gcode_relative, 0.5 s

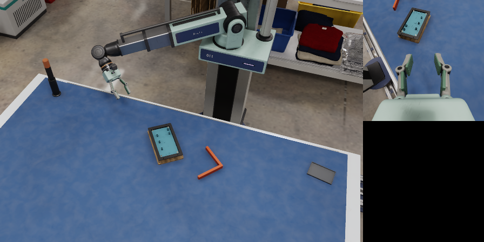R 490 -408 165, 43 68 -59, 84 -54 0, 50. Base. Camera 1595 255 1390, -63 -21 -75, -32 95 1

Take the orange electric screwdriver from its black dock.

G91 G1 X-6.5 Y-111.9 Z26.9 A-11.6 B7.2 C2.7 S50.4
